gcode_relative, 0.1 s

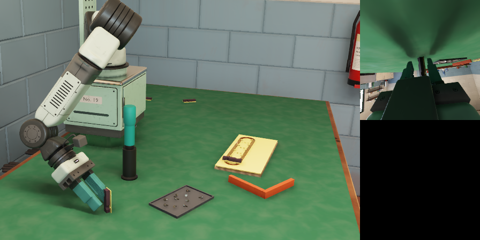R 177 -482 28, 75 -9 -66, 11 99 -1, 38. Camera 577 -1385 552, -21 93 -31, 97 24 4

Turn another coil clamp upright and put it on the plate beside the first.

G91 G1 X0.5 Y-1.9 Z-1.0 A-0.1 B0.0 C4.4 S37.8
